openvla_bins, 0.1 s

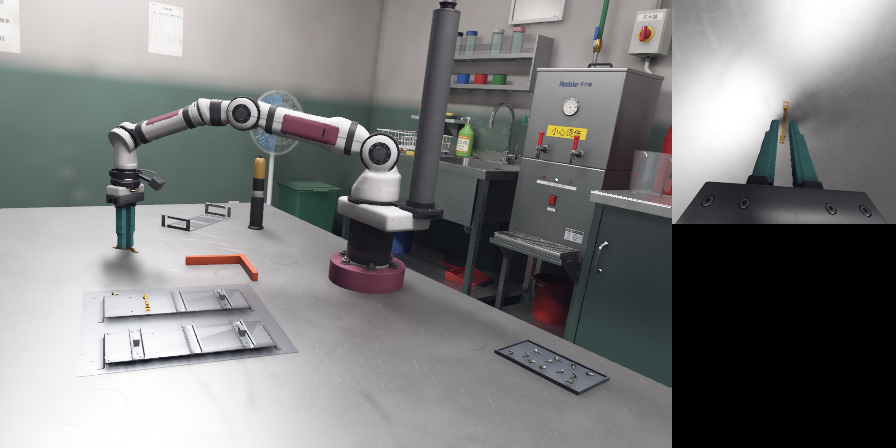R -493 44 1208, -10 97 23, -33 18 -93, 14. Camera 376, 10 -97 -22

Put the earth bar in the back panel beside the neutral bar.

128 129 128 128 128 128 45
